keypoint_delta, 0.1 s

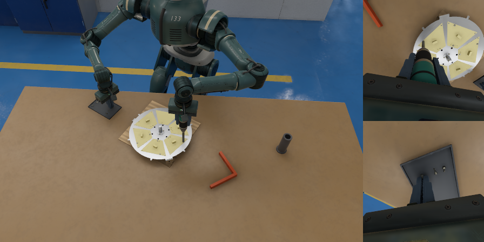R -363 1158 983, 0 100 0, -66 0 -75, 2. L 7 981 743, 1 100 0, -99 1 16, 36. Base. Camera 1173, 0 80 61, 100 0 0

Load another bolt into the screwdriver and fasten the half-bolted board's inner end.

R500502499497500497503500503 L500506500513500498487500502 B500500500
